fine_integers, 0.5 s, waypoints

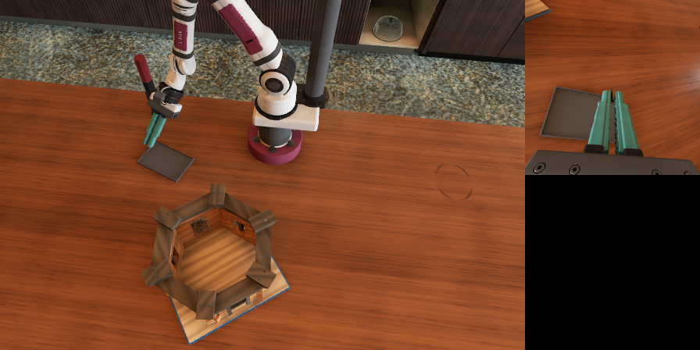R 116 -353 100, 59 -39 -70, -32 -91 24, 5. Camera 707 46 936, -53 -6 -85, -12 99 0
11586,-35255,9991,25970,-3143,9755,532

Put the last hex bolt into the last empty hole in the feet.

25847,-24490,19414,27719,4001,4887,0
